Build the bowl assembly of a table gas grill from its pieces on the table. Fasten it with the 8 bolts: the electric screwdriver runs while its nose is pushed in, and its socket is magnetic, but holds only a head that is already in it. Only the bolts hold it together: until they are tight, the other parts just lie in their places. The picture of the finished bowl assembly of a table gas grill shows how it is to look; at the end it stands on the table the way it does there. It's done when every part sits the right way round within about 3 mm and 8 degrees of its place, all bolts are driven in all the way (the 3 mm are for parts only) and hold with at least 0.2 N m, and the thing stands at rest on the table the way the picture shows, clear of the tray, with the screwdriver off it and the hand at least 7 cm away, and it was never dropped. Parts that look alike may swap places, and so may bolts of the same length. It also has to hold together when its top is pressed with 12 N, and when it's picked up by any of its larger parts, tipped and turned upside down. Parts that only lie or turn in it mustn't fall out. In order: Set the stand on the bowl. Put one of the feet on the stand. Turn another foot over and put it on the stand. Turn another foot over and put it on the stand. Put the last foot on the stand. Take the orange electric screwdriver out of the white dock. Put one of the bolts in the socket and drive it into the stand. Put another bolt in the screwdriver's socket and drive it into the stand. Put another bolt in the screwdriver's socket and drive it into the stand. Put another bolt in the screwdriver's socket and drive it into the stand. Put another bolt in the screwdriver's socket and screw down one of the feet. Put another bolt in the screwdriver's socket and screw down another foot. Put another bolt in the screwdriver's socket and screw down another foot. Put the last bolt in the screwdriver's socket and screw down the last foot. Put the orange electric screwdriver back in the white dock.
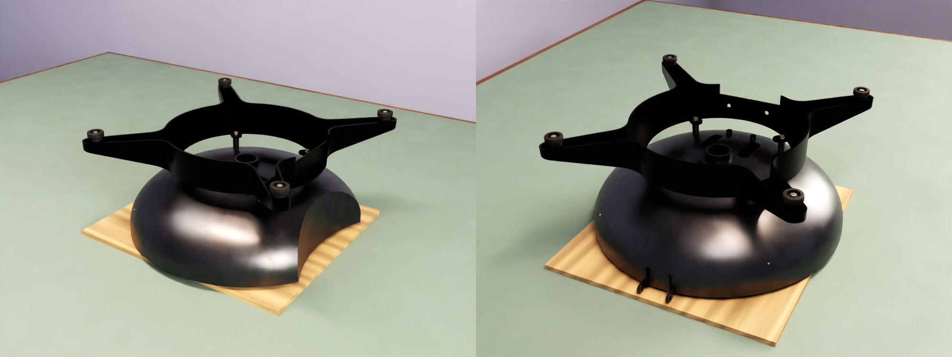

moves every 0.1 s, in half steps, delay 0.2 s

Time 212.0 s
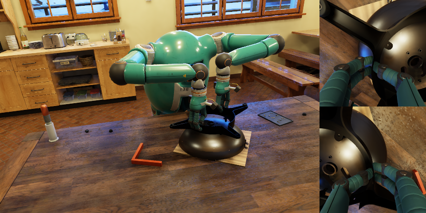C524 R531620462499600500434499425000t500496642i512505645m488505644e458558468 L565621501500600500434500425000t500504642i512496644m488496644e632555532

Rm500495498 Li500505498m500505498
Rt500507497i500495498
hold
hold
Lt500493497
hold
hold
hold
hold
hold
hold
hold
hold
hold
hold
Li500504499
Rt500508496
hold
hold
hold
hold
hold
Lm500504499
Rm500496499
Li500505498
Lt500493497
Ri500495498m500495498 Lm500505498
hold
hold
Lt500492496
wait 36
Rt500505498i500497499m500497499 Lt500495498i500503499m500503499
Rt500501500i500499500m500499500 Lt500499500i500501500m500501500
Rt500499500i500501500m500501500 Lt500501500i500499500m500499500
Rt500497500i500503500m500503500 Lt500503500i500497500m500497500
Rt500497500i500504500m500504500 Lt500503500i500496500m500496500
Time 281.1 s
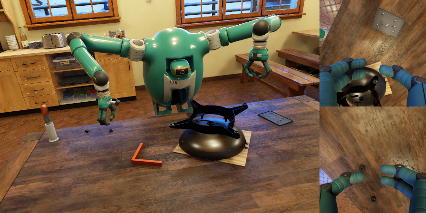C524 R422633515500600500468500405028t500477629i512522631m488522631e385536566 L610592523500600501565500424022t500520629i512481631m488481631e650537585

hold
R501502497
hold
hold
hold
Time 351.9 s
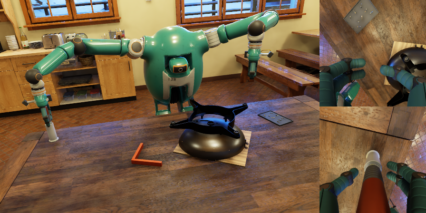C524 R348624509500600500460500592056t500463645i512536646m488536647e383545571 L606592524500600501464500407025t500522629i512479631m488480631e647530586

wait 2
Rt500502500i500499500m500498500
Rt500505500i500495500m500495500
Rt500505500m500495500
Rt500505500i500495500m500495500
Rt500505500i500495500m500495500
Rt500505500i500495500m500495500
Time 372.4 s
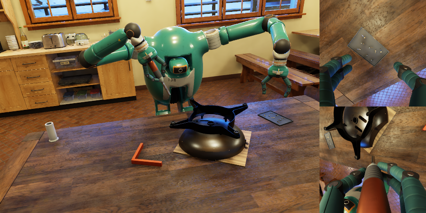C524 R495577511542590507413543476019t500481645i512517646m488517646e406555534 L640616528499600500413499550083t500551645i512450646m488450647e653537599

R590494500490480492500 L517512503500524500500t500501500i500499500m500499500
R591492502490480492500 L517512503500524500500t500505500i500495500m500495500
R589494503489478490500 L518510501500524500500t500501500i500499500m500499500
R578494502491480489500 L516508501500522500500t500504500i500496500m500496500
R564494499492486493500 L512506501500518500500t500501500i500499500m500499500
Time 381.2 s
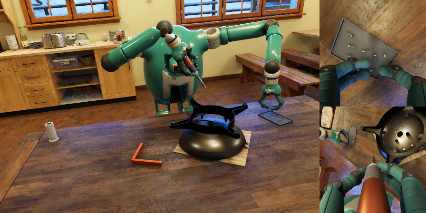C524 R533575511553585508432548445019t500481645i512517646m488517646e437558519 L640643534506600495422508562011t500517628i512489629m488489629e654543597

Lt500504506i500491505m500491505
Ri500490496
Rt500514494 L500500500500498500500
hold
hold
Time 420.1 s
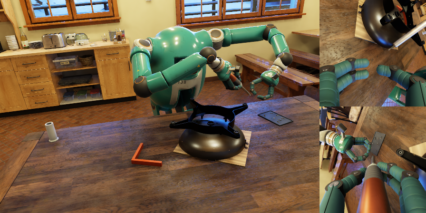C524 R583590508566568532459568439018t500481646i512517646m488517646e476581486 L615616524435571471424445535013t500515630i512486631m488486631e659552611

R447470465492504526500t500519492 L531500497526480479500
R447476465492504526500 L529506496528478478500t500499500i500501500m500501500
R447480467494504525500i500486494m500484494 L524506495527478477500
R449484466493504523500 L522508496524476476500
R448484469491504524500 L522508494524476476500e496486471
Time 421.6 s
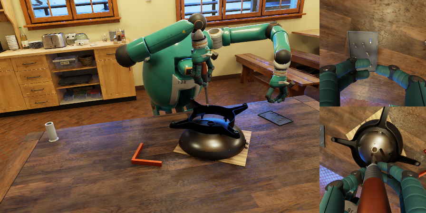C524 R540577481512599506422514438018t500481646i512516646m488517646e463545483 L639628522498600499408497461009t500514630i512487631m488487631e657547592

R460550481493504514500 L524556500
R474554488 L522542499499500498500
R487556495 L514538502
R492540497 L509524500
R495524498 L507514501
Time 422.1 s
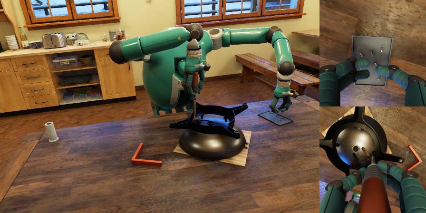C524 R529587475500600501419500441018t500481646i512516646m488517646e457541484 L645641522500600501408500460009t500514630i512487631m488487631e656553589

L504506500
R500502500
hold
hold
hold
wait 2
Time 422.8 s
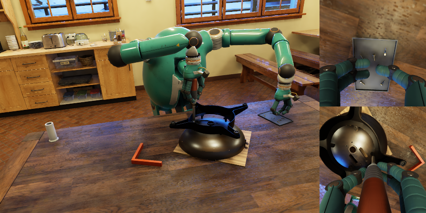C524 R528592475500600501419501441018t500481646i512516646m488517646e455544484 L646644522500600501408500460009t500514630i512487631m488487631e656555589

hold
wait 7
R500502500
R499506498
R501508497
R503508497
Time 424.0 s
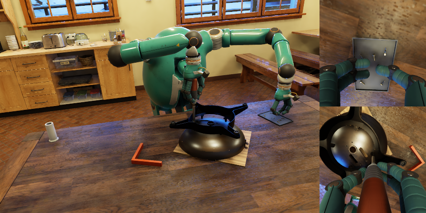C524 R529592475500600501419501441018t500481646i512516646m488517646e455544484 L646644522500600501408500460009t500514630i512487631m488487631e656554589

R501508497
R500508500
R500508500
R500506500
R500504500
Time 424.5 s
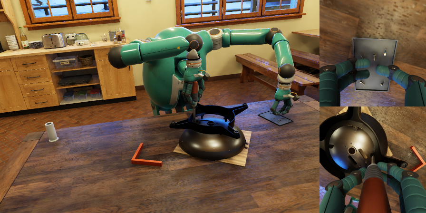C524 R529595474500600501419501441018t500481646i512516646m488517646e455546484 L646644522500600501408500460009t500514630i512487631m488487631e656554589

R500498500
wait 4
Ri500486495
hold
hold
R500500500
hold
R502500499
Ri500487495
Rt500518492
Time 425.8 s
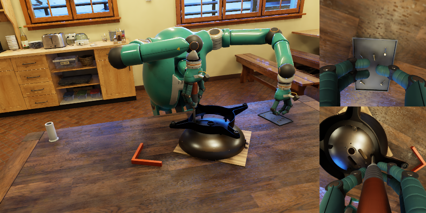C524 R529596474500600501419501441018t500481646i512516646m488517646e455546484 L646644522500600501408500460009t500514630i512487631m488487631e656554589

R500500500
hold
R498500501t500519492
R498502501
R501504502
R501504502
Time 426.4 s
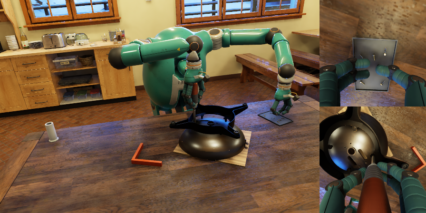C524 R529596474500600501419501441018t500481646i512516646m488517646e455546484 L646644522500600501408500460009t500514630i512487631m488487631e656554589

R501504502
R500504500
R500504500
R500504500
hold
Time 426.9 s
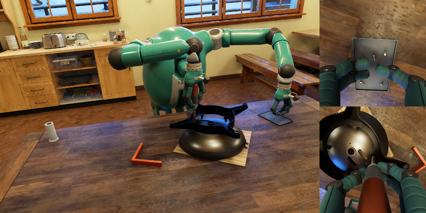C524 R529598474500600500419501441018t500481646i512516646m488517646e455547484 L646644522500600501408500460009t500514630i512487631m488487631e656554589

R500498500
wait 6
R500500500
R501500497
hold
R502500499
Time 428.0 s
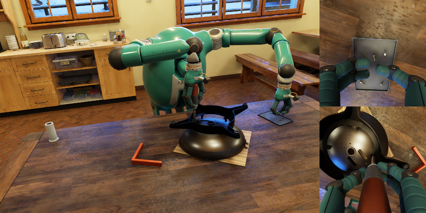C524 R529598474500600500419501441018t500481646i512517646m488517646e455547484 L646644522500600501408500460009t500514630i512487631m488487631e656554589

R501498502
hold
R499498503
hold
R498500501
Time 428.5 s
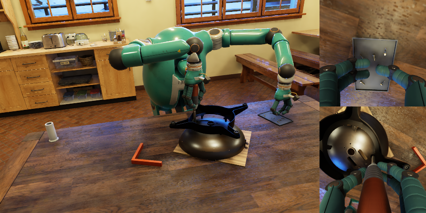C524 R529598474500600501419501441018t500481646i512517646m488517646e455547484 L646644522500600501408500460009t500514630i512487631m488487631e656554589

R497500499
R497498497
R498498496
R501500497
R504500498
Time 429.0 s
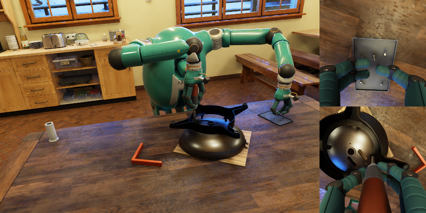C524 R529598474501600500419501441018t500481646i512516646m488517646e455547484 L646644522500600501408500460009t500514630i512487631m488487631e656554589

hold
R501498502
hold
hold
hold
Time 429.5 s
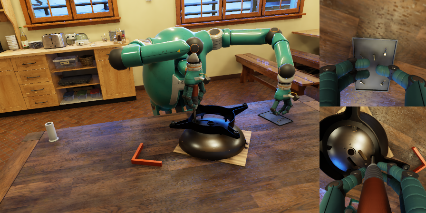C524 R529598474500600501419501441018t500481646i512516646m488517646e455547484 L646644522500600501408500460009t500514630i512487631m488487631e656554589

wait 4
R499500503
R499504503
R498508501
R500510500
R500510500
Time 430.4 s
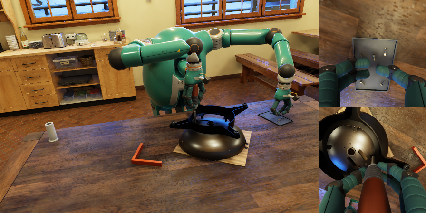C524 R529598474500600500419501441018t500481646i512516646m488517646e455547484 L646644522500600501408500460009t500514630i512487631m488487631e656554589

hold
hold
hold
hold
R500500500
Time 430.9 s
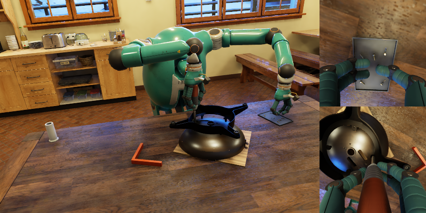C524 R529599474500600500419501441018t500481646i512516646m488517646e455548484 L646644522500600501408500460009t500514630i512487631m488487631e656555589

R500496500
R501496502
hold
hold
R500498500
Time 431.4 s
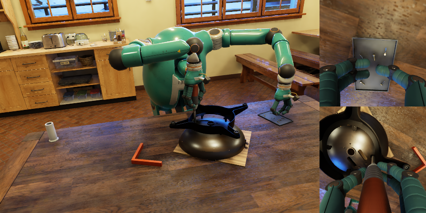C524 R529598474500600501419500441018t500481646i512516646m488517646e455548484 L646644522500600501408500460009t500514630i512487631m488487631e656555589

hold
R500500500
R500506500
R500508500
hold
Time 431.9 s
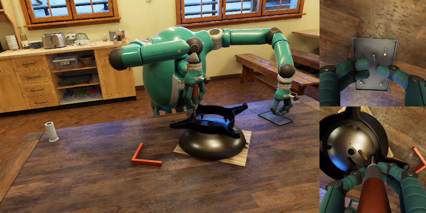C524 R529598474500600500419500441018t500481646i512516646m488517646e455548484 L646644522500600501408500460009t500514630i512487631m488487631e656554589

hold
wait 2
R500508500
R500510500
hold
R500510500
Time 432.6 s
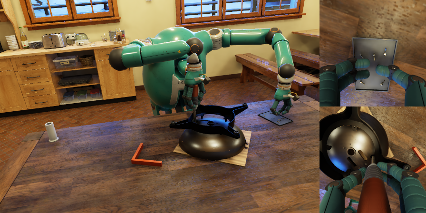C524 R529599474500600500419500441018t500481646i512516646m488517646e455548484 L646644522500600501408500460009t500514630i512487631m488487631e656555589

hold
hold
R498510501
L499506498
L498510496500502500500
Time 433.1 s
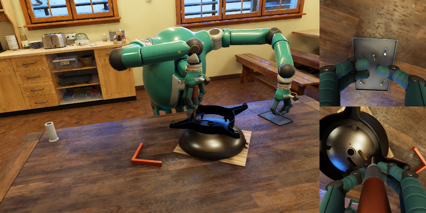C524 R529599474500600500419500441018t500481646i512516646m488517646e456548484 L646644522500600501408500460009t500514630i512487631m488487631e656555589

R500510500 L498512496
L499512498500502500500
L501512497500502500500
R500512500 L501510497500502500500
L501508497
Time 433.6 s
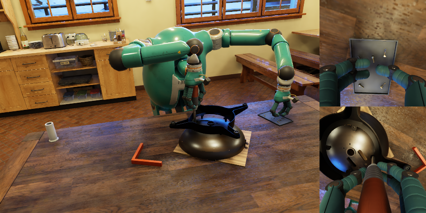C524 R529599474500600500419500441018t500481646i512516646m488517646e455548484 L646647521500600501408500461009t500514630i512487631m488487631e656556588

L502510499
L500510500
L499510498
R498510501 L499510498
L500512500
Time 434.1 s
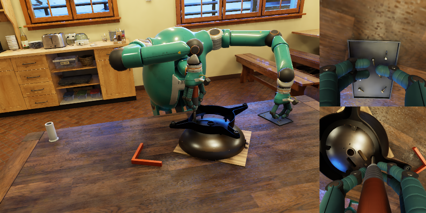C524 R529600474500600500419500441018t500481646i512516646m488517646e456548484 L646649521500600501408500462009t500514630i512487631m488487631e656557587

L500510500
R500512500 L500508500
L500506500
L500506500
L500506500
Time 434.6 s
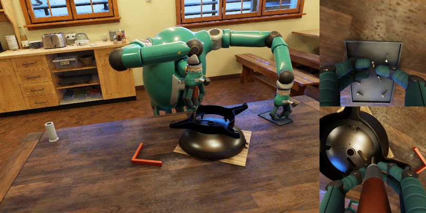C524 R529600474500600500419500441018t500481646i512516646m488517646e455548484 L646652521500600501408500462009t500514630i512487631m488487631e656559587

L500500500
hold
hold
L501500497
hold
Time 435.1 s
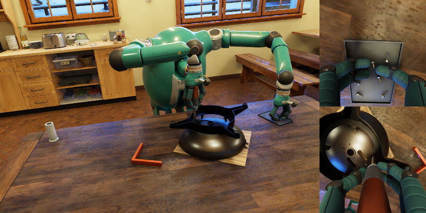C524 R529600474500600500419500441018t500481646i512516646m488517646e456549483 L646652521500600501408500462009t500513629i512488631m488487631e656559587

hold
hold
R498510501
R498512501 L500502500t500498499i500502499m500502499
Lt500497498i500503499m500503499
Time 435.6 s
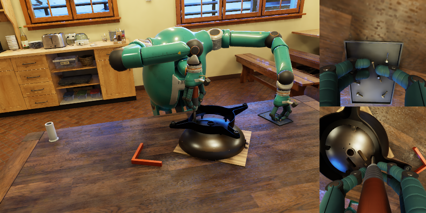C524 R529600474500600500419500441018t500481646i512516646m488517646e456549483 L646652521500600501408500462009t500514629i512487631m488487631e656559586

Lt500496497i500504498m500504498
Lt500496498
L500502500i500503499m500503499
R501512502 L500504500t500498500
Lt500498500i500502500m500502500
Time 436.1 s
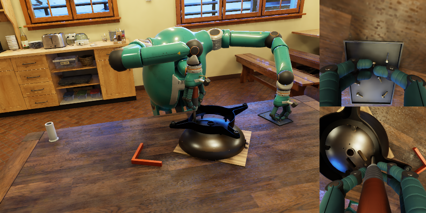C524 R529600474500600500420500440018t500481646i512516646m488517646e455549484 L646652521500600501408500462001t500509627i512491629m488491629e655559586

Ri500486495 L502502499t500498500i500502500m500502500
L501504497t500503502i500497502m500498502
Lt500498502i500502502m500502502
L500502500t500501502i500498502m500499502
R500512500 Lt500499500i500500501m500501500
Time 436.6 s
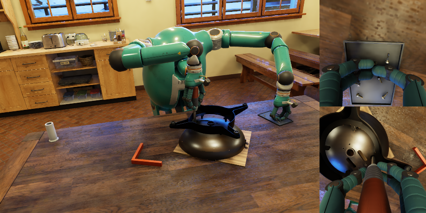C524 R529600474500600500419500441018t500481646i512516646m488517646e455549483 L646653521500600500408500462000t500508627i512493629m488493629e655559586

L500504500t500497498i500503499m500503499
L500502500t500496498
hold
Lt500499500i500500501m500500501
Li500501500
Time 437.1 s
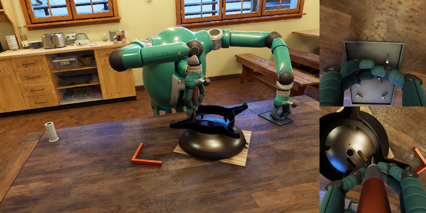C524 R529600474500600500419500441018t500481646i512516646m488517646e456549483 L646652521500600501408500462000t500505627i512495629m488496629e655559586

hold
Li500501500m500501500
hold
Le503544521
hold
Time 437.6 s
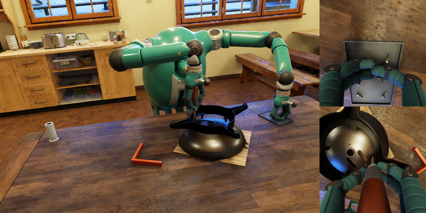C524 R529600474500600500419500441018t500481646i512516646m488517646e455549483 L646652521500600501408500462000t500506628i512495629m488496629e655559586

hold
hold
hold
Ri500487495
hold
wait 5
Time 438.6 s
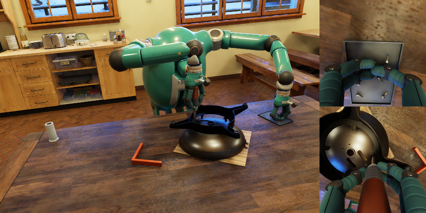C524 R529600474500600500419500441018t500481646i512516646m488517646e455549483 L646652521500600500408500462000t500506628i512495629m488496629e656565589

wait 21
Rm500483493
hold
hold
Rt500520491
Ri500486495
hold
Rm500482493
hold
R498512501
hold
hold
hold
hold
R498498501 L500494500
R498480501 L500482500
R501452502 L499466498498502501500
R504420505 L496456502497504503500
R514414511502498495500 L488454503496508511500
R526424519506496489500m500483493 L479458503494514516500
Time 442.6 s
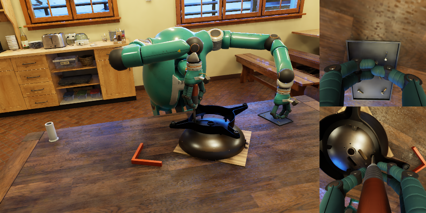C524 R529596474500600501419501441018t500481646i512516646m488517646e456547484 L646649521500600500407500462000t500506628i512495629m488496630e656563590

R538450524510496482500 L473464504492518517500
R545478530510494480500 L472466502489518518500
R548498533511492477500 L470470503490518520500
R549502535511492475500 L470472503488518521500
R549506535510494473500 L469474503487518519500
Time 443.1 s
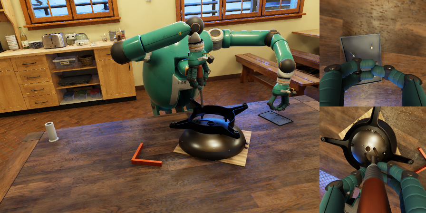C524 R537579480512599506422513439018t500481646i512516646m488517646e459542484 L640637521486599494404485475000t500506628i512495629m488496630e658558596

R548508533510494473500e499520498 L469476503487518519500
R548508533511494475500 L467476504485518520500
R549508535511494475500 L469476503482518519500
R551510534508494474500 L469476505482518519500
R551510534508494474500 L469474505484518518500
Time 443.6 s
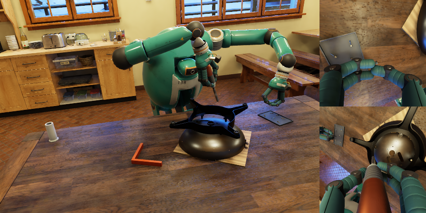C524 R551581489534593517432536436018t500481646i512516646m488517646e460548483 L631630522467593486406466494000t500506628i512495629m488496630e659556602

R551512534510494473500 L469474503483516516500
R553514535509494472500 L468474502482516517500
R554518537507494472500 L468476502480516518500
R554520537508496474500 L469476503480516518500
R559524537507496477500 L466478503479516516500
